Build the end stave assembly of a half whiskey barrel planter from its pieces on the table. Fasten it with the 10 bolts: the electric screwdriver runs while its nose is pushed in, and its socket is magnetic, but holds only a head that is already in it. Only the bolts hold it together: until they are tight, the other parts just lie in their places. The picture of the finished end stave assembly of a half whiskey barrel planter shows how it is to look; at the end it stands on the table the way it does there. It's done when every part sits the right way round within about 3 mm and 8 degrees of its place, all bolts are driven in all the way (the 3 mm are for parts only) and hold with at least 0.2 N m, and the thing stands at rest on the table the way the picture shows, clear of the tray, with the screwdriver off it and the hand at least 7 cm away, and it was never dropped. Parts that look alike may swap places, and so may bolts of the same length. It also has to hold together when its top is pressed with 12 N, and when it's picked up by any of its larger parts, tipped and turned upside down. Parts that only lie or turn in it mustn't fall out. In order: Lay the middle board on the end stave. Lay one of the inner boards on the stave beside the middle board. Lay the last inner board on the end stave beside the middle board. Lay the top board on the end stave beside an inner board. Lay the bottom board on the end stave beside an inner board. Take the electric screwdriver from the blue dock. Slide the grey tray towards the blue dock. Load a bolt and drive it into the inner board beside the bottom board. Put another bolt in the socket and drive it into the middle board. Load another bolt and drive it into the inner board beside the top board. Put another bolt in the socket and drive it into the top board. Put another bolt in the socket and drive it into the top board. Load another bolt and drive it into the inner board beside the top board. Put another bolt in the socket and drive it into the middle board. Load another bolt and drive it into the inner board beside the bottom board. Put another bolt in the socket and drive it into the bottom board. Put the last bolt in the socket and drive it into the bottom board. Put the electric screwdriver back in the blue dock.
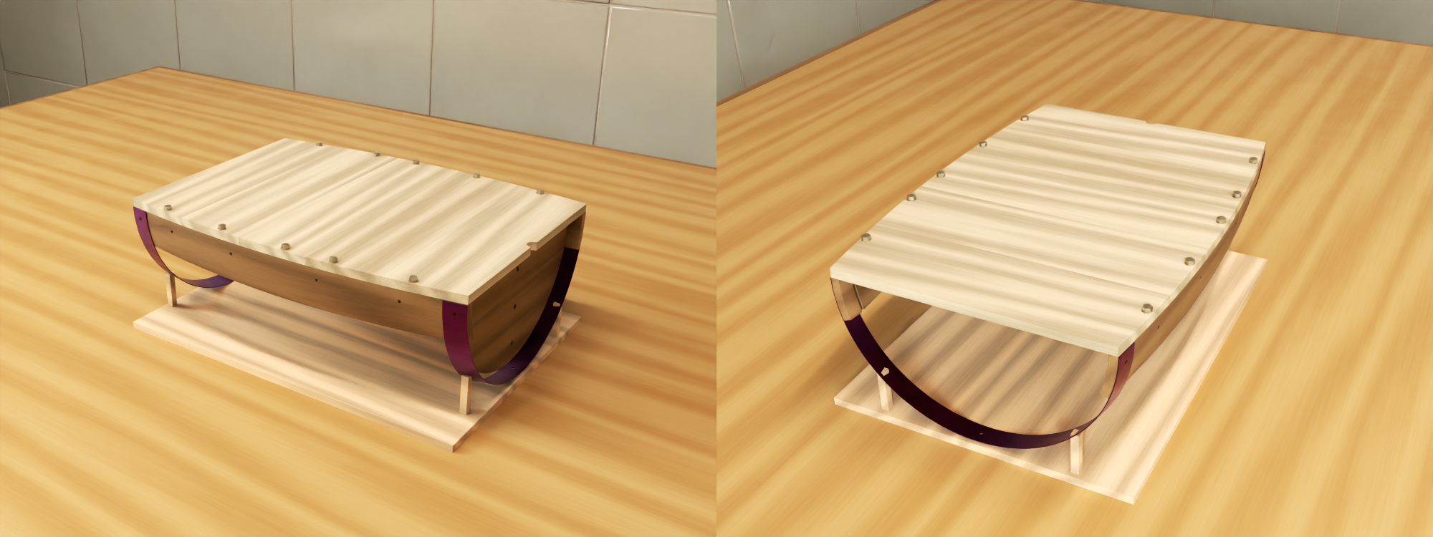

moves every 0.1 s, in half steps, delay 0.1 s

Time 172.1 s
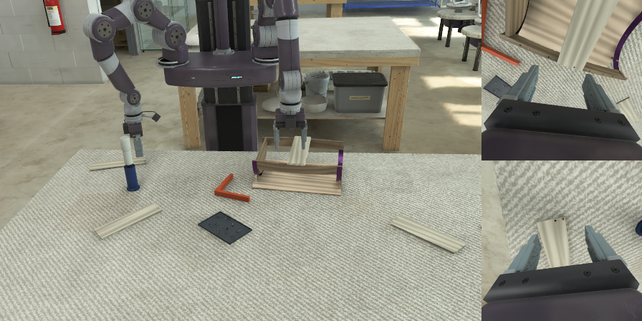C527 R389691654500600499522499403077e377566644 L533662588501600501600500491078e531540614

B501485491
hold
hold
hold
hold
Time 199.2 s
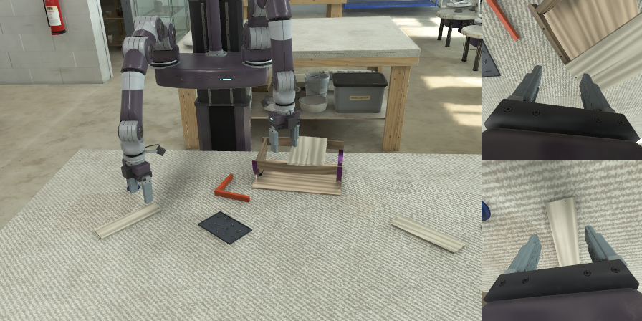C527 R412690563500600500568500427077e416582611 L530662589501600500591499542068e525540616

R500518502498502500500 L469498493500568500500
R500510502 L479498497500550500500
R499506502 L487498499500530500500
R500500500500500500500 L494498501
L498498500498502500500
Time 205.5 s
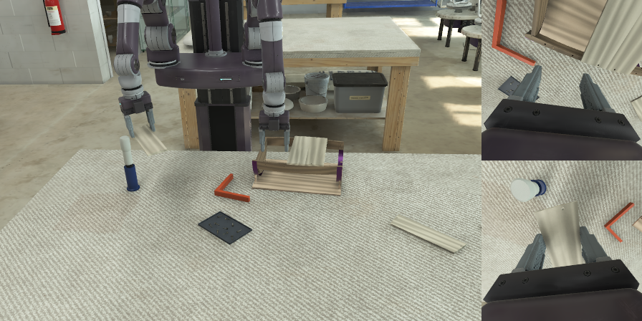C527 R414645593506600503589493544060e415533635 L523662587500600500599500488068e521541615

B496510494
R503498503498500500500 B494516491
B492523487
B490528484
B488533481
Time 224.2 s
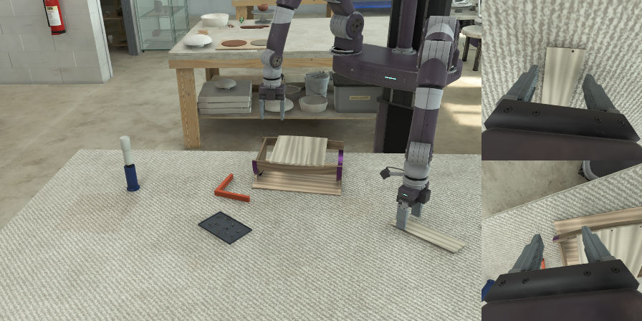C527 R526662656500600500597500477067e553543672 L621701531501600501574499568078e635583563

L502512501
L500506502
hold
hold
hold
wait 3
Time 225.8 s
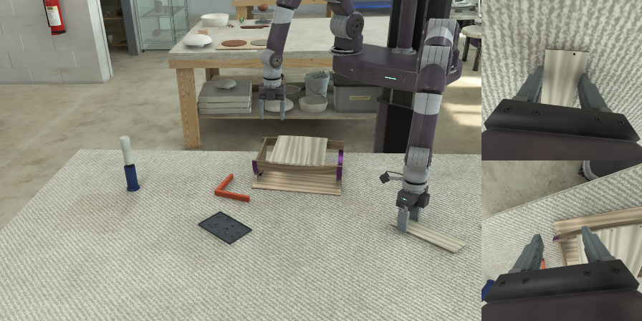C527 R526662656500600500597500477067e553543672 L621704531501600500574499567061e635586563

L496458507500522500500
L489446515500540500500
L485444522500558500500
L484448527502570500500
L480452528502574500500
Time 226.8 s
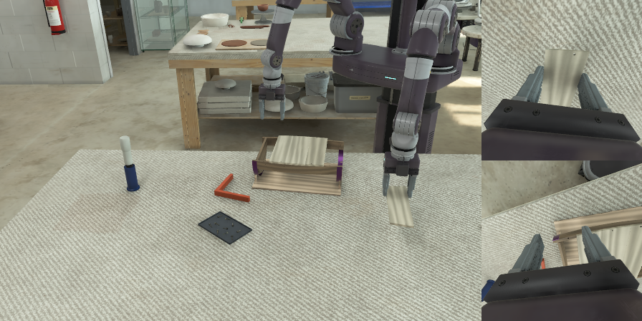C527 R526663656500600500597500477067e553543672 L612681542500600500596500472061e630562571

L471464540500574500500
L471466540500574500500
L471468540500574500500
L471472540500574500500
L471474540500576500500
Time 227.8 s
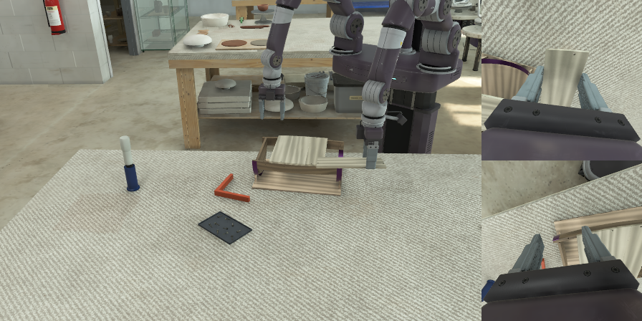C527 R526663656500600500597500477067e553543672 L595665564501600500481500402061e620547588

L468486545502574501500
L466486545502576501500
L466490545500574502500
L466494545500574500500
L466500545500576500500
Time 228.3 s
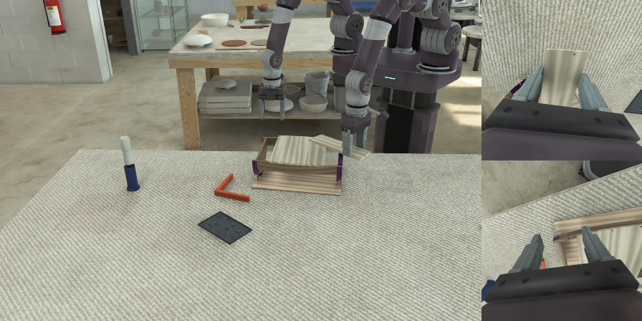C527 R526663656500600500597500477067e553543672 L585661577500600500421500439061e615544597

L466506545500574502500
L469514542502572501500
L474524535501568504500
L481532525502552508500
L487534515502534510500
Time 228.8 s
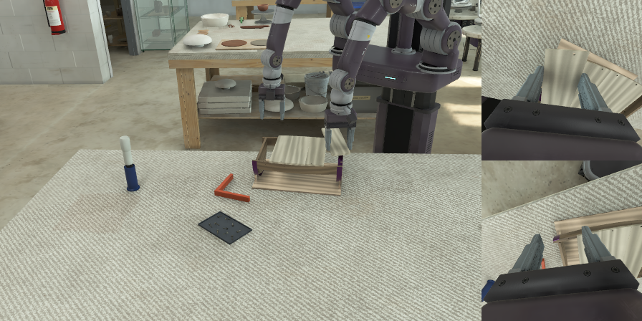C527 R526663656500600500597500477067e553543672 L576665588500600500400500506061e608547604

L493526506502518510500
L498516500502506508500
L504508501501500504500
hold
L502498500
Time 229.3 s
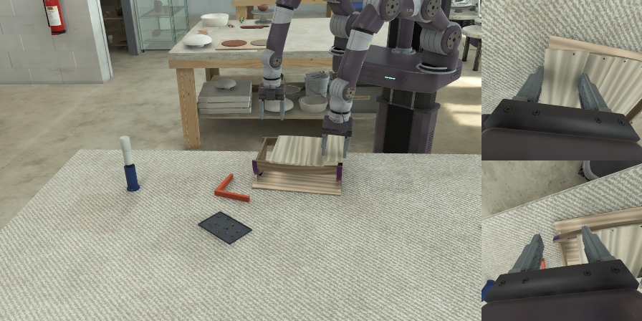C527 R526663656500600500597500477067e553543672 L574671590494600502403493523061e607552603

hold
hold
hold
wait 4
L503500503
L504504507
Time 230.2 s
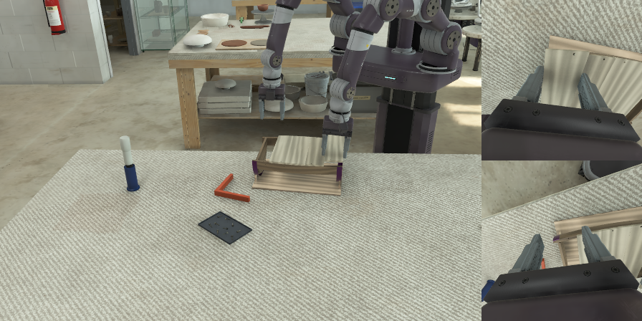C527 R526663656500600500597500477067e553543672 L574671590494600502403493523061e607552603

L507510511
L507512513
L505512511
L504512507
L500508502
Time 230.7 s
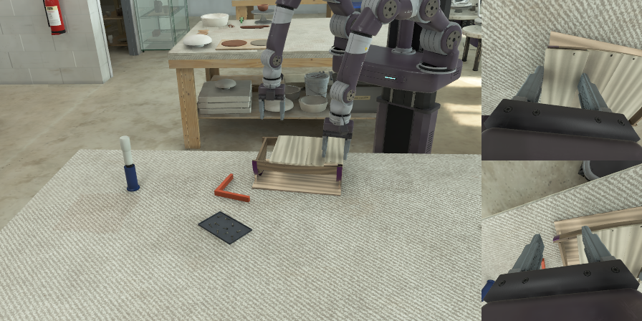C527 R526663656500600500597500477067e553543672 L575675593494600502403494523061e606554604

L500504500
L500502502
L500502502
L500502500
L500502500
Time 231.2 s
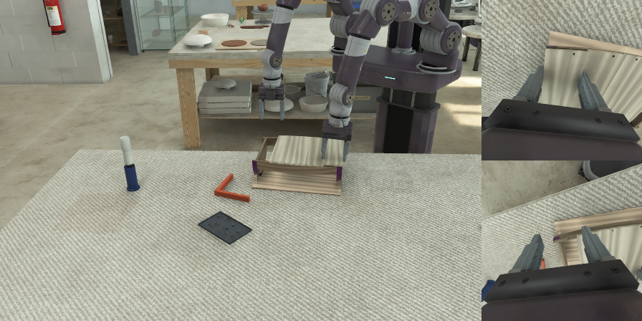C527 R526663656500600500597500477067e553543672 L574676593494600502403494523061e605556604

hold
L500502502
hold
hold
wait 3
L500502502500500500504
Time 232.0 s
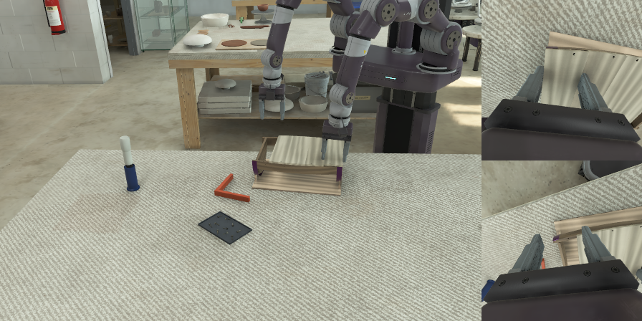C527 R526663656500600500597500477067e553543672 L574677593494600502403494523061e605556604

hold
L500502502500500500514
hold
L502502500500500500488
hold
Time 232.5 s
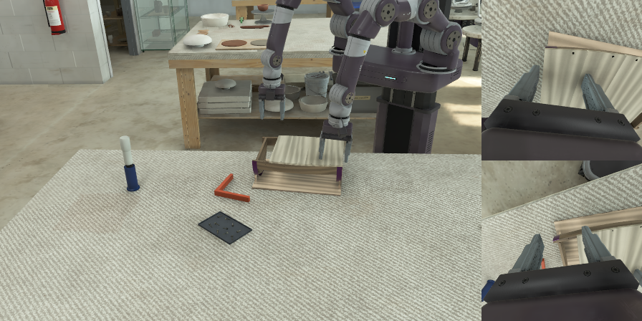C527 R526663656500600500597500477067e553543672 L574677593493600501403493523074e604556604

L504502501
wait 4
L502500501
L502498501501500498505
hold
hold
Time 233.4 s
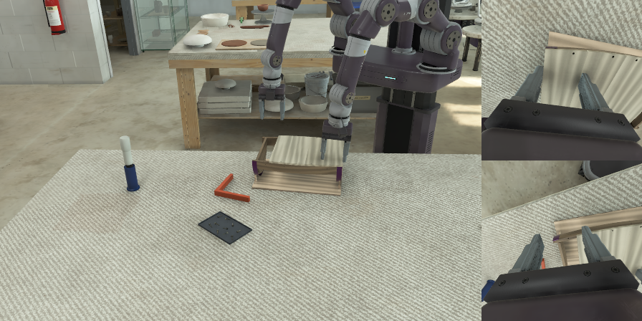C527 R526663656500600500597500477067e553543672 L574677593494600502403494523068e604556604

hold
hold
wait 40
L504488499500498498500
L508476498499496494500
L522464488498484492500
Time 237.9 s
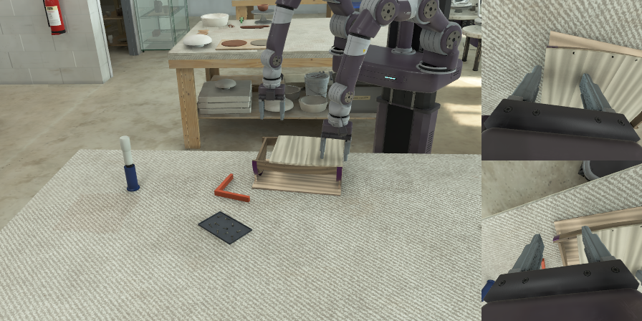C527 R526663656500600500597500477067e553543672 L574675593496600502403495522068e605555604

L541458476498464492505
L561464463499444494500
L575478451500430498500e534470461
L580488448500424500500
L582494447500422498500
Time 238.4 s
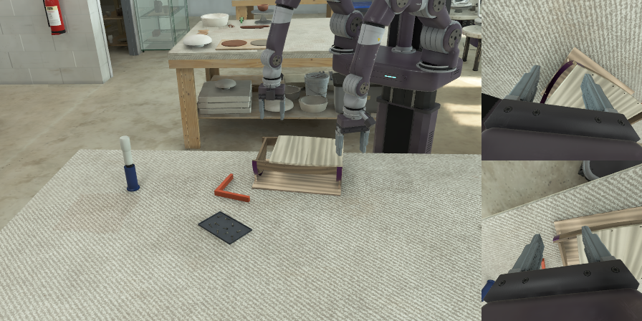C527 R526662656500600500597500477067e552542672 L588667583499600500403499475073e612546600

L584502447501422498500
L584502447500424498500
L584506449500424498500
L586508446500422498505
L584508447500422498500
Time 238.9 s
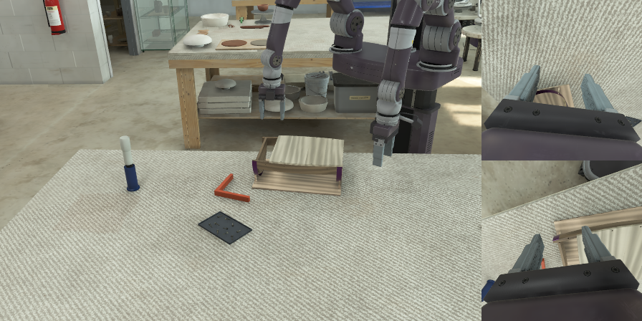C527 R526662656500600500597500477067e552542672 L611668569500600501446501416073e625544587

L584510447498422499503
L584512447498422499500
L582512449500422500500
L582514449500422500500
L582516449500422498500
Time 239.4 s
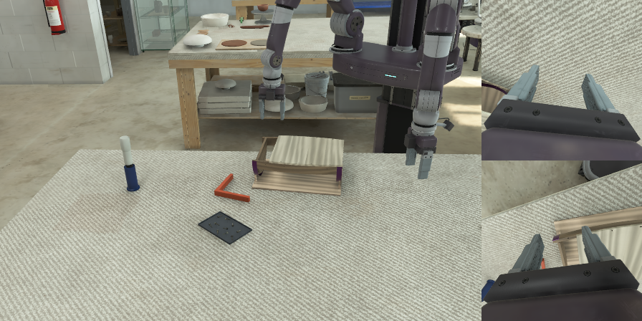C527 R526662656500600500597500477067e552542672 L633671554499600501517501402076e641547574

L582518449500422498500
L582520447500422498500
L582522447500424498505
L582524449498424499500
L582524449498422499497
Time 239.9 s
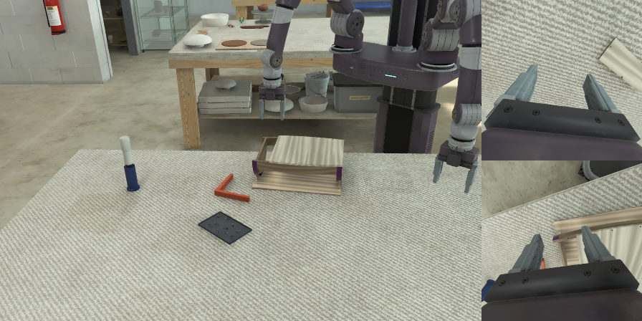C527 R526662656500600500597500477067e552542672 L655677539499600501579502439081e658554565

L580524450500422498500
L579528452500422498500
L575532453498424499500
L570534456498430499500
L561534463500438498500
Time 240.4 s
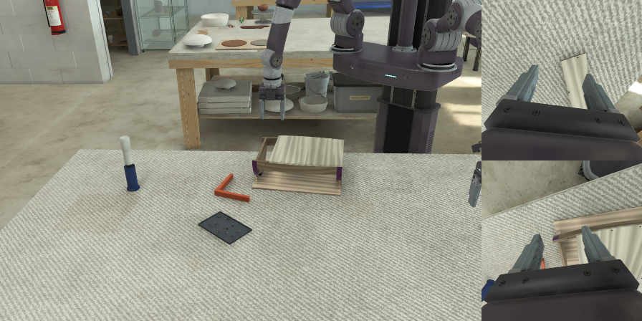C527 R526662656500600500597500477067e552542672 L676685525499600501600501508078e673565559

L545534473500452498500
L529534483498468499500
L515528492498482499500
L504518499
L500508500
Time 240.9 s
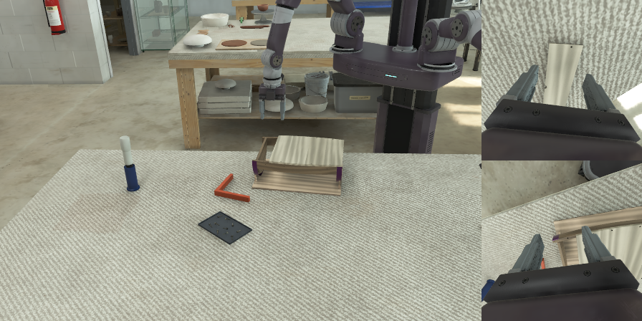C527 R526662656500600500597500477067e552542672 L685694519500600501591500541078e680578557

hold
hold
L499498504
hold
hold
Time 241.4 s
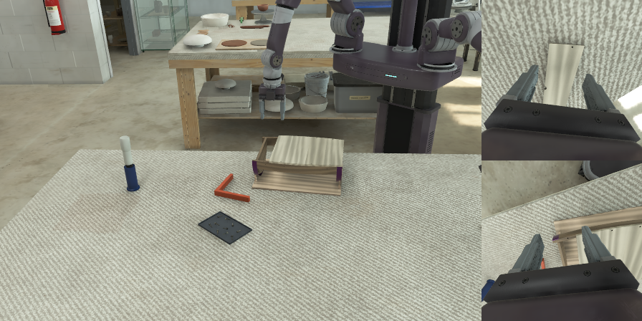C527 R526662656500600500597500477067e552542672 L685695519500600501591500541078e680579557

L500498502
hold
L500504502
L501512504
L501524504
L501532504
L501530504498500499500
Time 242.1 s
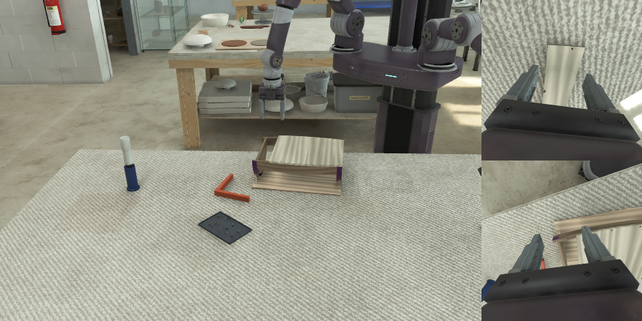C527 R526662656500600500597500477067e552542672 L685698519500600501591500540078e680582557

L500522502
L500512502
L500504502
L500500502
hold
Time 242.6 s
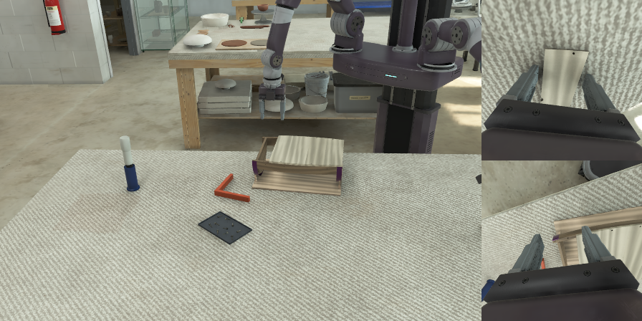C527 R526662656500600500597500477067e552542672 L685704520500600500591500540078e680588557

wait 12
L500496502
hold
hold
L499496502
hold
hold
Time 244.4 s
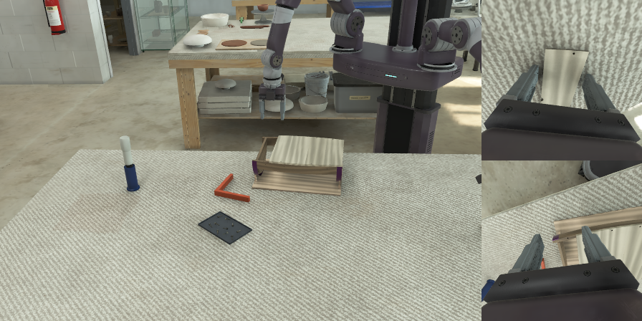C527 R526662656500600500597500477067e552542672 L685704520500600500591500540078e680588557

hold
hold
hold
L500500502
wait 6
L501498504500500500460
L501498504500500500460
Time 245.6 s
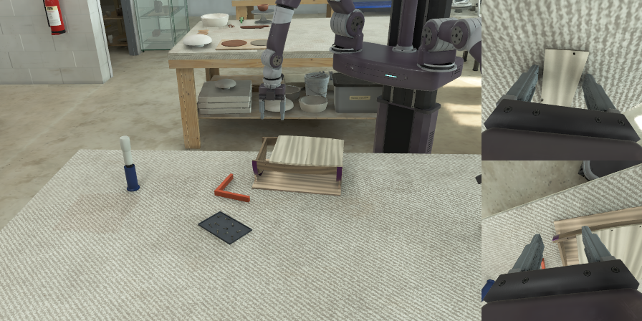C527 R526662656500600500597500477067e552542672 L685704520500600500591500540078e680588557

L500496502500500500460
L500496502500500500490
L500492502500500500490
L500482502500502500490
L504462507500508500500
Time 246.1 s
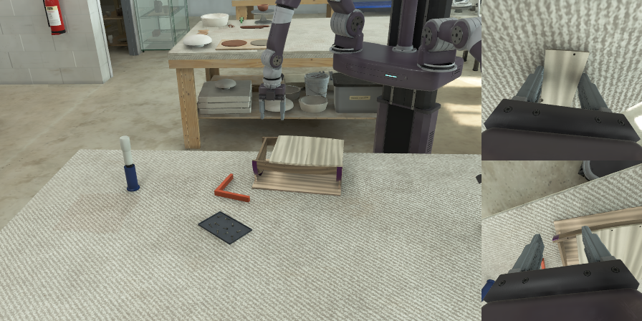C527 R526662656500600500597500477067e552542672 L685703520500600500592500540061e680587557

L513438518500520500500
L526426529500532500500
L540424540500542500500
L551430549502548500500
L559440556502550500500
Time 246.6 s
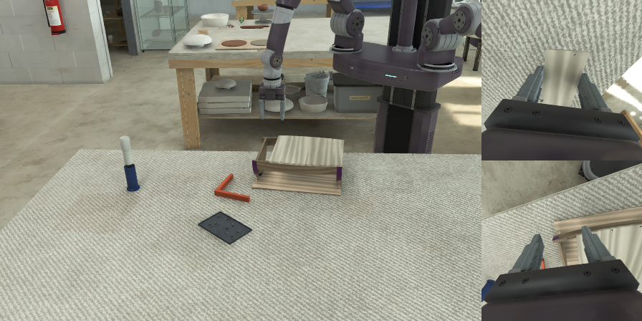C527 R526662656500600500597500477067e552542672 L692686526500600499599500513061e684570560

L562448559502552500500
L564450561502552500500
L563454563501550498500
L565456562501550496500
L557462556498544492500
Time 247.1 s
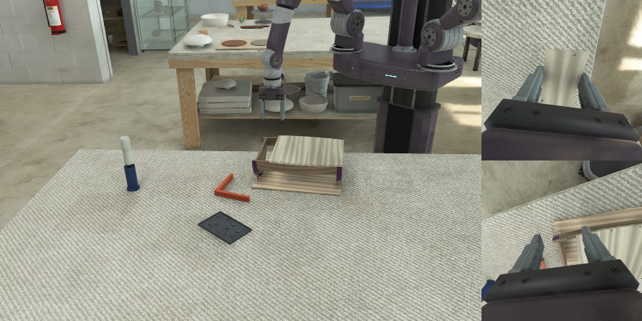C527 R526662656500600500597500477067e552542672 L709673542500600499593499464061e696554570

L542472539496532491500
L526482522496520491500
L511492512
hold
hold
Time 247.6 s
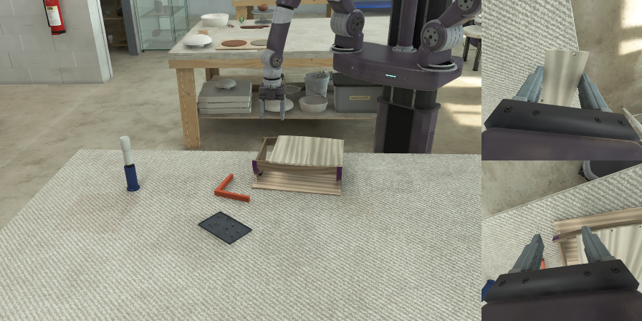C527 R526662656500600500597500477067e552542672 L717668549506600496584493445061e700547577

hold
L500496502
hold
hold
B501498500
B503494501
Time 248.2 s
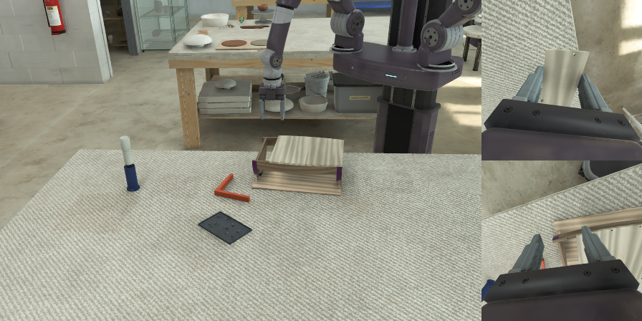C527 R526662656500600500597500477067e552542672 L717667549506600496584493446061e700547577

B505489503
R497500503500500500500 B506484504
B508480504
B511476505
B513472506
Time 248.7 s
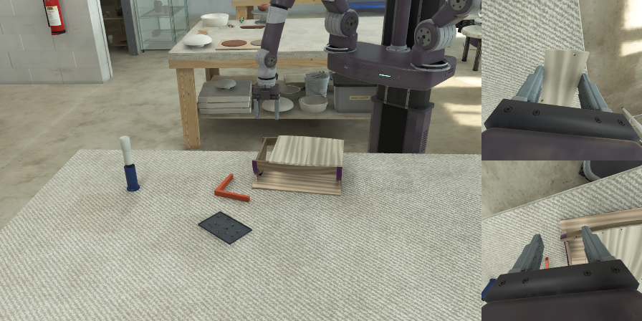C527 R519662658499600500598501478067e545542674 L712667553506600496584493446061e694546581

B514468507
R499500502 B516464508
B517461509
B519457509
B521453510
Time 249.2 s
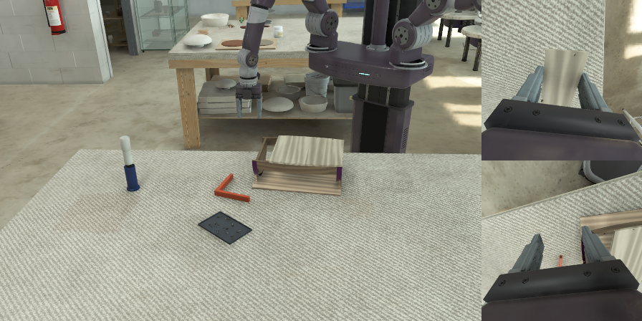C527 R501662662499600500598501481067e526542679 L697667563506600496586493449061e679546590

B522451511
B523448512
B524445512
B525443512
B527440513
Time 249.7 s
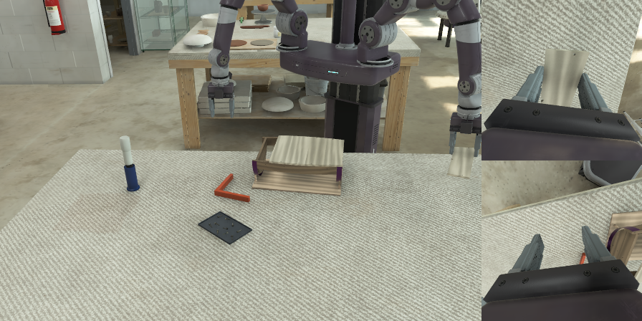C527 R474662667499600500599501485067e498542685 L673667577506600496588493453061e654546603

B528438514
B528436514
B529436514
B530435514
B529434514
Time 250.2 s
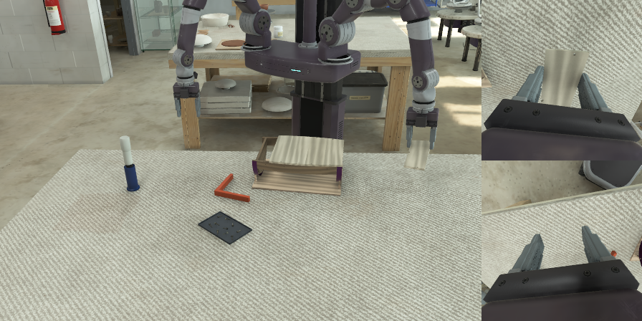C527 R439662672499600500600500491067e463542691 L643667593506600497590493457061e623546618

B529434515
B530433515
B530433515
B530434514
B530434514
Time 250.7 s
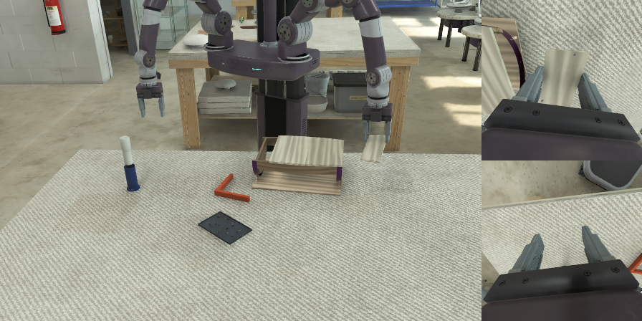C527 R402662676500600500600500496067e425542696 L611667608506600497592493463061e589547631

B529436514
B528437514
B527439514
B527440514
B526442513
